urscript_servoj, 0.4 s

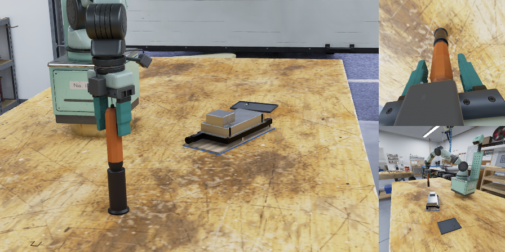R joints 50 56 -30 73 29 59 36, 239 -578 195, 0 0 -100, -86 50 0, 56. Camera 637 -1728 570, -19 94 -30, 98 19 -2
servoj([0.8763, 0.9718, -0.5215, 1.2746, 0.5047, 1.0275, 0.6296])
rq_move(102)

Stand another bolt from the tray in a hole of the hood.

servoj([0.8745, 0.9652, -0.5239, 1.2701, 0.5012, 1.0395, 0.6334])
